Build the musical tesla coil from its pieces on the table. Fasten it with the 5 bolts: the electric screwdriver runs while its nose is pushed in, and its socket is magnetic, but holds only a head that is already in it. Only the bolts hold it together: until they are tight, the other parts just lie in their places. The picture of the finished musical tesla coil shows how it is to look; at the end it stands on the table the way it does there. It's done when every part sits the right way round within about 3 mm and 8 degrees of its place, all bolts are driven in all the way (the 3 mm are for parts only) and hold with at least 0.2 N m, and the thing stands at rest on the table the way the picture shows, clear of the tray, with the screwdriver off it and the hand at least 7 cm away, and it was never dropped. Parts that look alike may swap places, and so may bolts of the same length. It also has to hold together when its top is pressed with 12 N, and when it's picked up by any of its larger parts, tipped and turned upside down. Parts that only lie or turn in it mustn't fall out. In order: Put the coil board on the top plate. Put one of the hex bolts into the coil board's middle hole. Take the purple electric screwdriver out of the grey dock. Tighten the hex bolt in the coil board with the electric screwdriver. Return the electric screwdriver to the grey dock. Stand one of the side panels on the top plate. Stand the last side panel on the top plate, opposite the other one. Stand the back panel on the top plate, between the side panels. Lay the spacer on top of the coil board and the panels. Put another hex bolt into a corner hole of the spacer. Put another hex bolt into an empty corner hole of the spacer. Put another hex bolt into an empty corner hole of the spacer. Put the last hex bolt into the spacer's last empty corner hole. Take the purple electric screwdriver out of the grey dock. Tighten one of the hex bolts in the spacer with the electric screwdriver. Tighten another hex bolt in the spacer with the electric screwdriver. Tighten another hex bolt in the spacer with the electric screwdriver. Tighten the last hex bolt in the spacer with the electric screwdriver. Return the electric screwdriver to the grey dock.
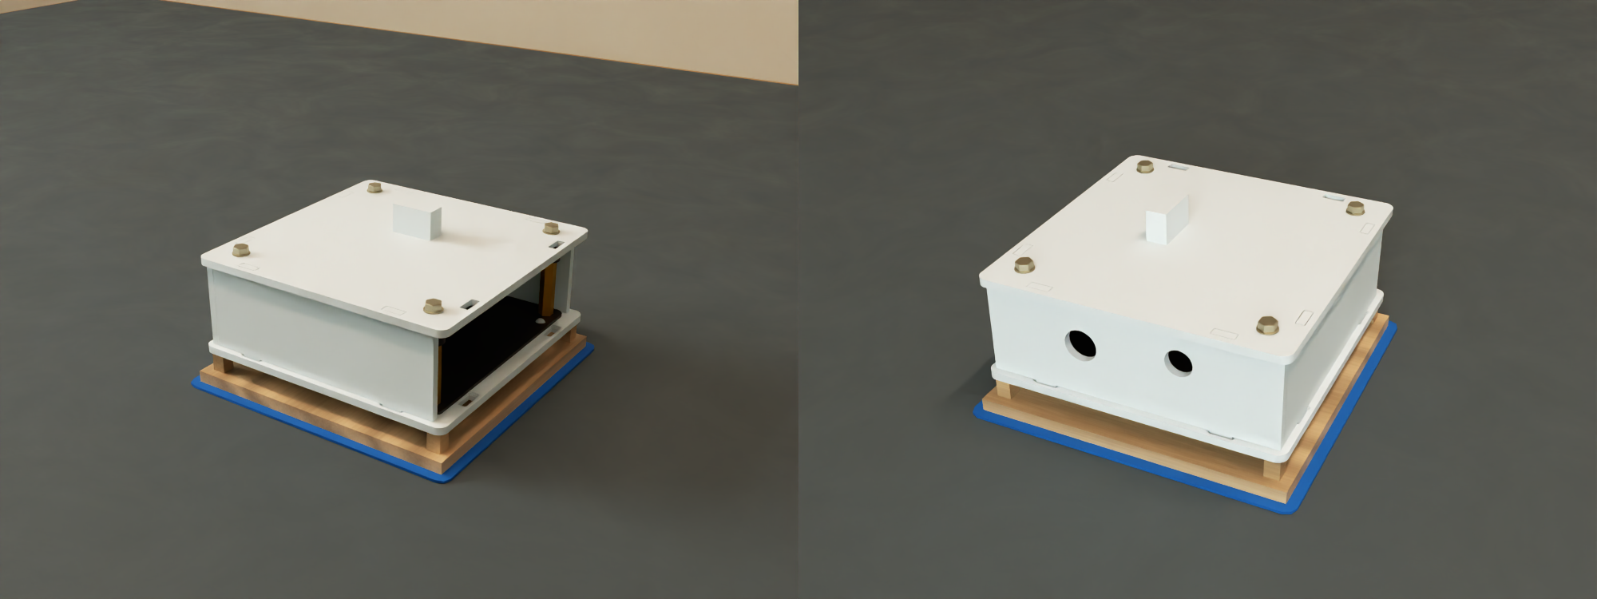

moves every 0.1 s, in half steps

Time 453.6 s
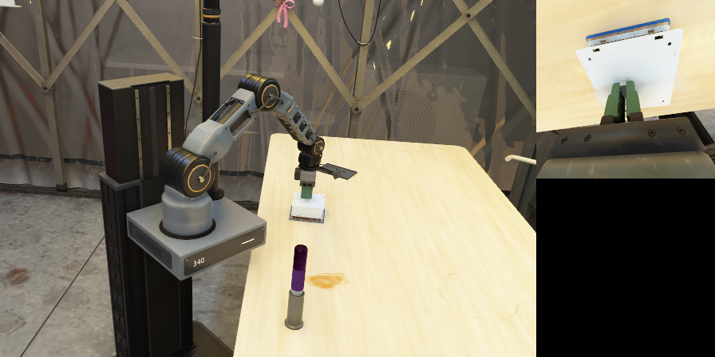C524 R547701654501600500488500401007e501596609

hold
hold
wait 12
R500500500500500500517
hold
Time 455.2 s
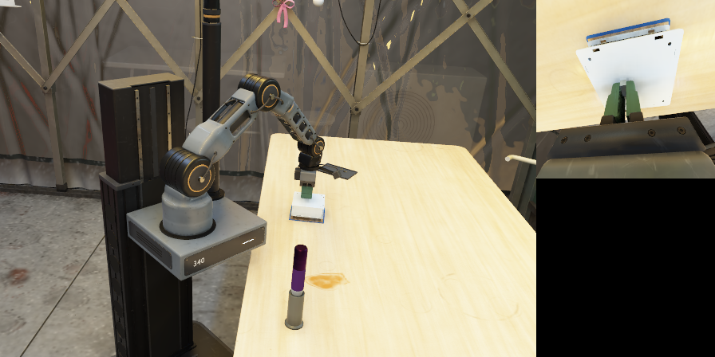C524 R547701655501600500488500401007e501596609

hold
hold
R499500498
hold
hold
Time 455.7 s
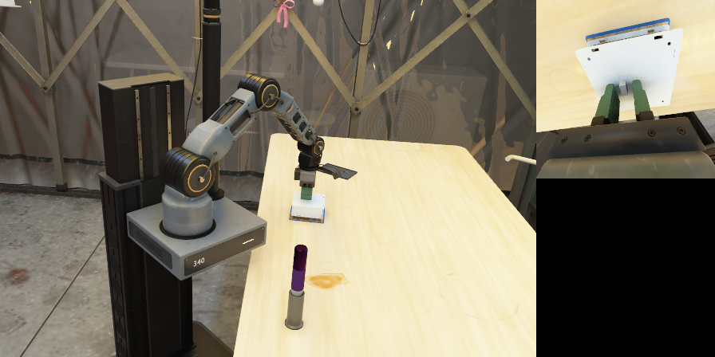C524 R547701654501600500488500401024e501596609

R500494500
R500484500
R500478500
R500480500
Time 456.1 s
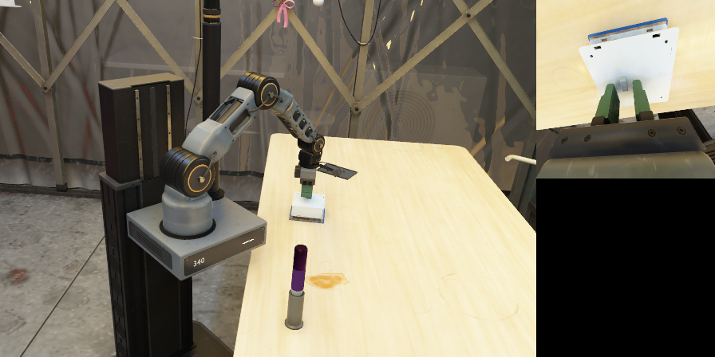C524 R547698654501600500488500401024e500594608

R500482500
R500484500
R500490500
hold
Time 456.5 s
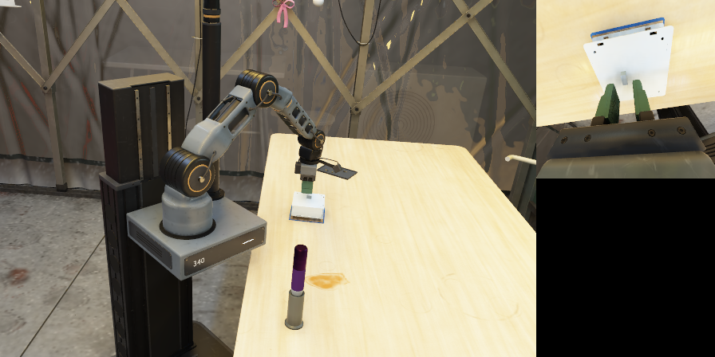C524 R547695654501600500488500401024e499593607

hold
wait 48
R501498497
R510490486500504500500
R523480473500508500500
